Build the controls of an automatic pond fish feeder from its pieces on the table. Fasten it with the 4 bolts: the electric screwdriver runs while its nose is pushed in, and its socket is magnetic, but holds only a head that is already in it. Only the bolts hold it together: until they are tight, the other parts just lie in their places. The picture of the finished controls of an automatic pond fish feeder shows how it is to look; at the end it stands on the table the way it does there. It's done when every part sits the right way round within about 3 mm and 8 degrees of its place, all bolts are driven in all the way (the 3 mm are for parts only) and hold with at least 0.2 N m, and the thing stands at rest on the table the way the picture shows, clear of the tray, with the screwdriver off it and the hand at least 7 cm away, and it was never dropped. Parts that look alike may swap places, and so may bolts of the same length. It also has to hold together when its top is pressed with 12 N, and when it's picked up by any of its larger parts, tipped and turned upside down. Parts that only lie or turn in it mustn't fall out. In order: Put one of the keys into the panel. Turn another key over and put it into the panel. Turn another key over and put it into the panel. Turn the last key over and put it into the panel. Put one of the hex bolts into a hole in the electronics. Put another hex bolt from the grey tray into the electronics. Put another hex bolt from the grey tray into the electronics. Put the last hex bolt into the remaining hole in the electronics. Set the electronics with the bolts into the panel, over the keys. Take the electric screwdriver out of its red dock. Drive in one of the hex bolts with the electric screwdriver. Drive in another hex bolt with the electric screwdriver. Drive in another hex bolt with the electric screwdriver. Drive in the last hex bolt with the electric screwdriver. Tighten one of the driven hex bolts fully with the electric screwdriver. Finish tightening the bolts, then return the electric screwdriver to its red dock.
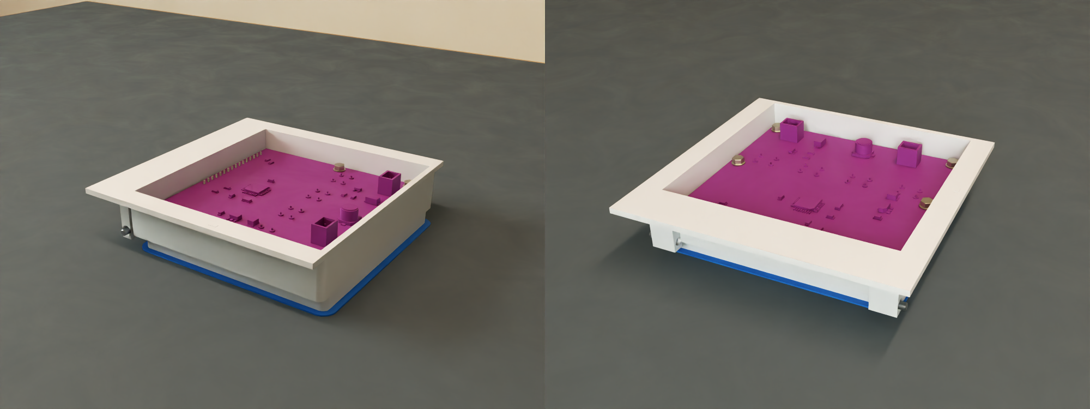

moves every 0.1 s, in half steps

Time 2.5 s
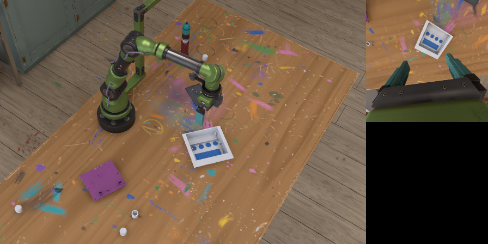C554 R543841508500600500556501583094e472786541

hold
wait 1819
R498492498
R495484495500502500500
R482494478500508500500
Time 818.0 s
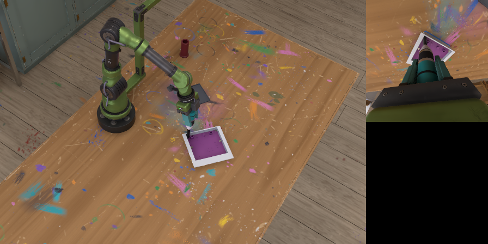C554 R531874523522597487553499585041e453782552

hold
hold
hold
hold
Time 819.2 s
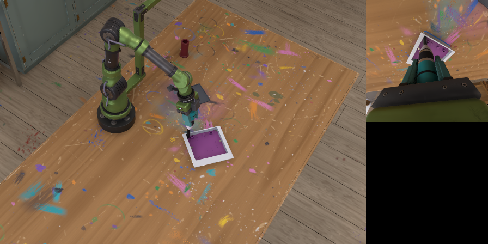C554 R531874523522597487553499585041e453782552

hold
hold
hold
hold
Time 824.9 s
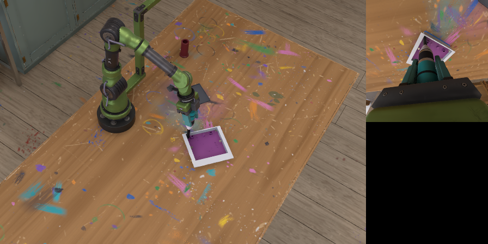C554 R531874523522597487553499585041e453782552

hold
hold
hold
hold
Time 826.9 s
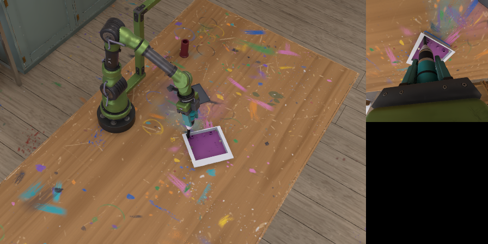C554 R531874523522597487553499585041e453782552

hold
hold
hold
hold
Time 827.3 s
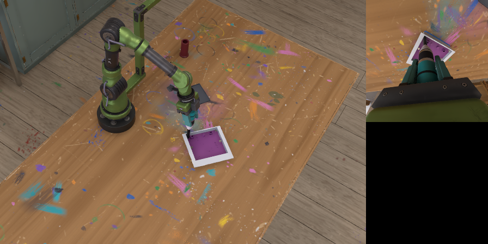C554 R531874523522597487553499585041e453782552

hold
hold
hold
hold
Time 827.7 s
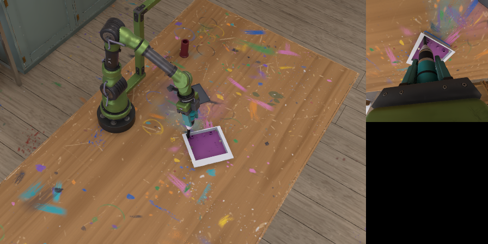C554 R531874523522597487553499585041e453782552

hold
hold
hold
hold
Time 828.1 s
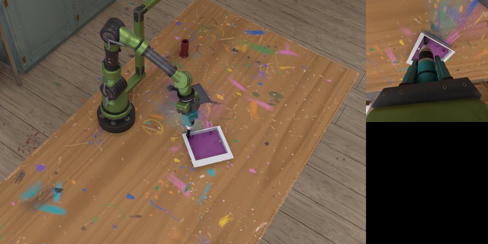C554 R531874523522597487553499585041e453782552

hold
hold
hold
hold
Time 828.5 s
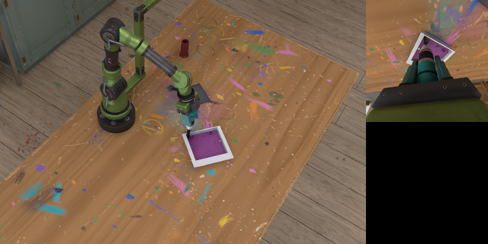C554 R531874523522597487553499585041e453782552

hold
hold
hold
hold
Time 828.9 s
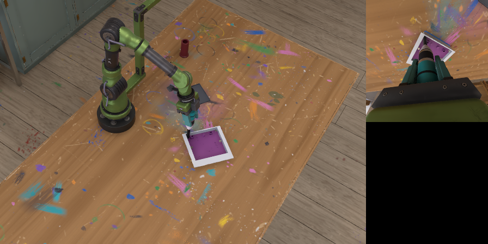C554 R531874523522597487553499585041e453782552

hold
hold
hold
hold
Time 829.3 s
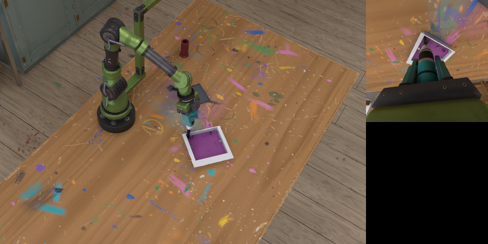C554 R531874523522597487553499585041e453782552

hold
hold
hold
hold
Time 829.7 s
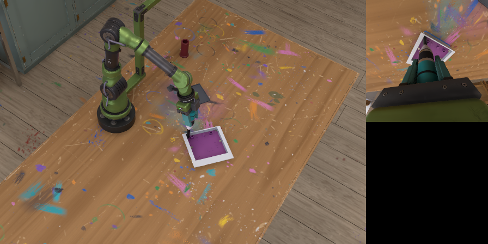C554 R531874523522597487553499585041e453782552

hold
hold
hold
hold
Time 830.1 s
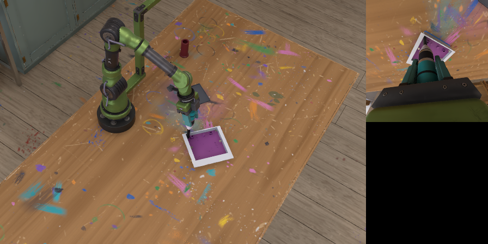C554 R531874523522597487553499585041e453782552

hold
hold
hold
hold
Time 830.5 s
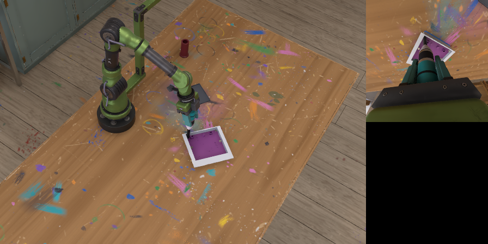C554 R531874523522597487553499585041e453782552

hold
hold
hold
hold
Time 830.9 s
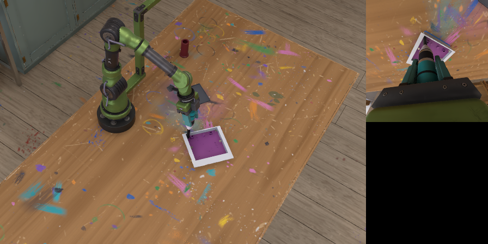C554 R531874523522597487553499585041e453782552

hold
hold
hold
hold
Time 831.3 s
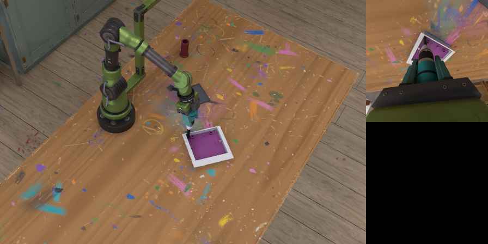C554 R531874523522597487553499585041e453782552

hold
hold
hold
hold
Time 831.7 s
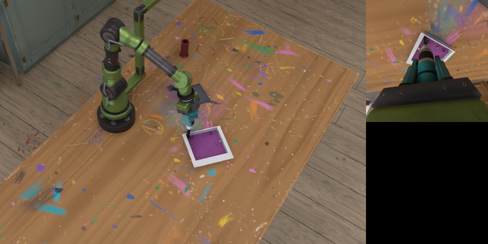C554 R531874523522597487553499585041e453782552

hold
hold
hold
hold
hold
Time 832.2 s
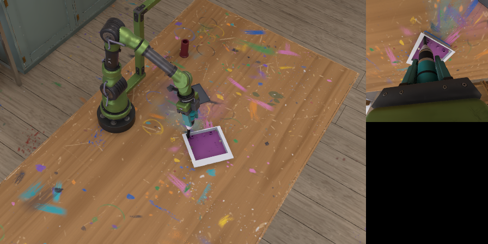C554 R531874523522597487553499585041e453782552

R498506500
R498510500
R498512500
R500508500
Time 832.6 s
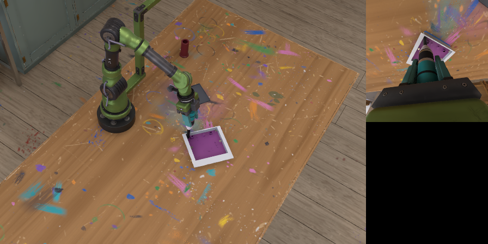C554 R531875523522597487553499585041e453782552

R500504502
R500500502
R500498500
hold
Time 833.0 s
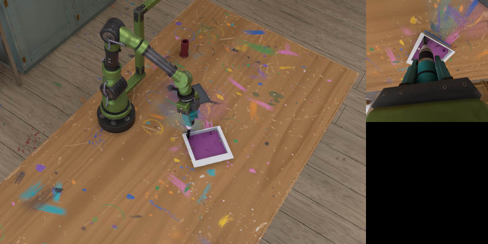C554 R531874524522597487553500585041e453782552

hold
hold
hold
hold
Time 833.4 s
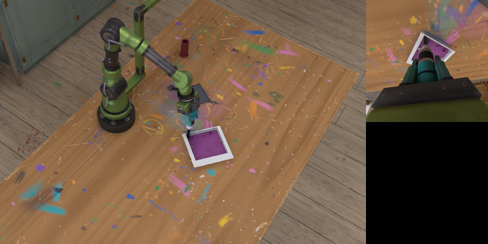C554 R531874523522597487553500585041e453782552

hold
hold
hold
hold
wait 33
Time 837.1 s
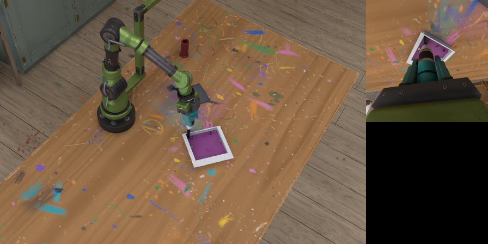C554 R531874523522597487553500585041e453782552

hold
hold
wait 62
R500498500
R500490500
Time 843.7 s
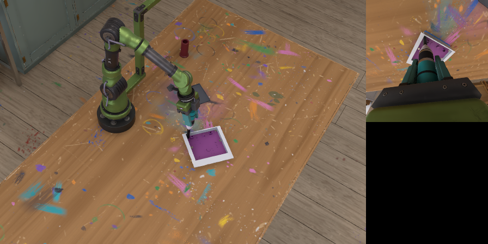C554 R531874523522597487553500585041e453782552

R500482500
R500472498
R504468501
R512466510
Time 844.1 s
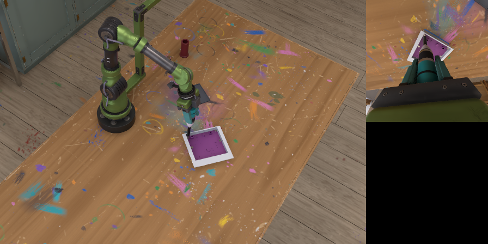C554 R532868524522597487553499585041e451781553

R524468523
R538482536
R549492544
R553496545
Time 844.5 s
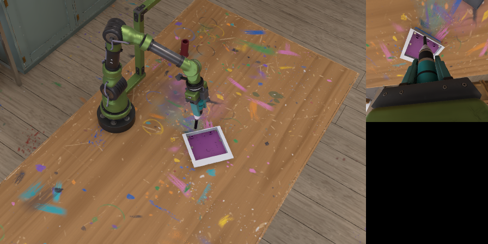C554 R540865532522597487553500585041e455782552

R553496545
R552496547
R552498547500500500500
R552498547
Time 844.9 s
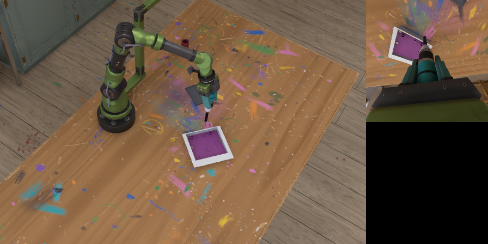C554 R552865542521597487553500585041e465783549

R549498544
R538498536
R526500523
R514500513
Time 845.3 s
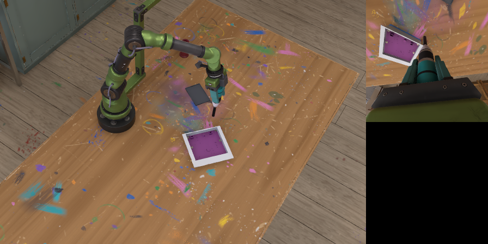C554 R559865548522597487553500585041e473785548

hold
R500498502
hold
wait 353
R493498495
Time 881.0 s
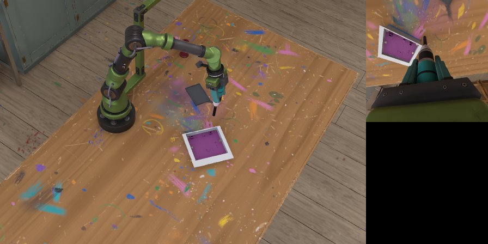C554 R559865549522597487553500585041e473785548

R482498486
R467498469
R454498454
R443500448500498500500
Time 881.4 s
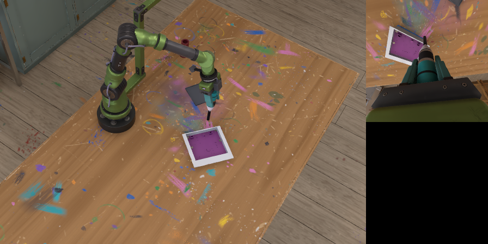C554 R551866541522597487553499585041e467784548

R435500447
R434498442
R434496442
R441498446
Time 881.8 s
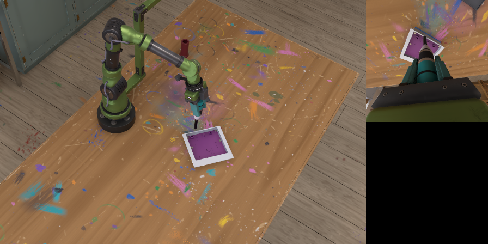C554 R537865529522597487552499586041e455782552

R450502452500498500500
R465510469
R484516487
R496514497
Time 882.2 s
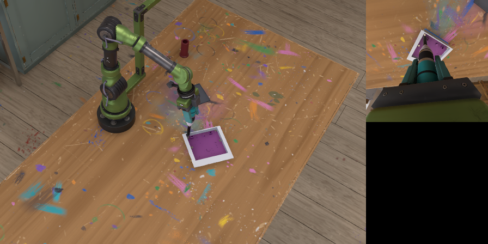C554 R531868523522597487551499586041e450781553

R500508500
hold
hold
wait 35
R500504500
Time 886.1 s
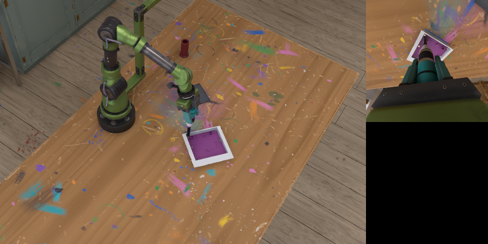C554 R531869523522597487551499586041e451781553

R500512500
R500514500
R500514500
hold
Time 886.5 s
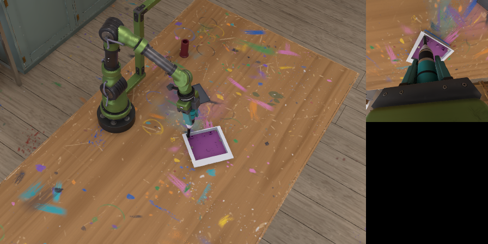C554 R531872523522597487551499586041e452781552

R498502500
R500500500
hold
hold
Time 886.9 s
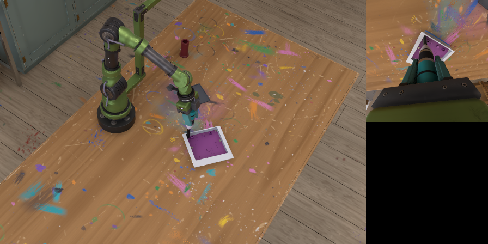C554 R531873523522597487551499586041e453781552

R500498500
R500500500
R500502502
R500504502
hold
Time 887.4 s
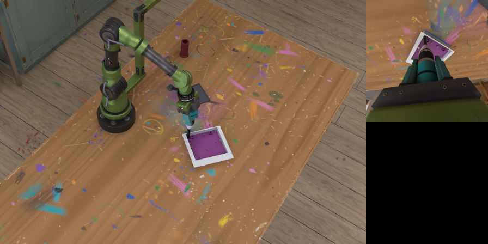C554 R531873523522597487551500586041e453781552

R498506502
hold
hold
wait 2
R500504500
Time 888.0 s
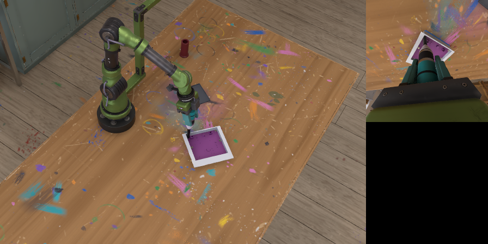C554 R531873523523597487551500586041e453781552

hold
hold
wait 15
R500502500
R500500500502498500500
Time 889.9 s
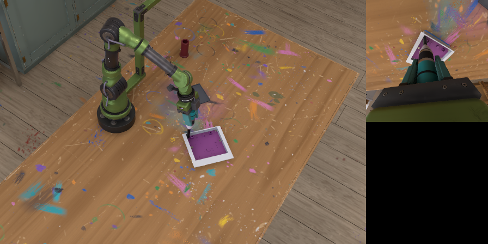C554 R531873523522597487551500586041e453781552

R498502502502494500500
R498502502500492500500
R497498504500490500500
R497496504500496500500
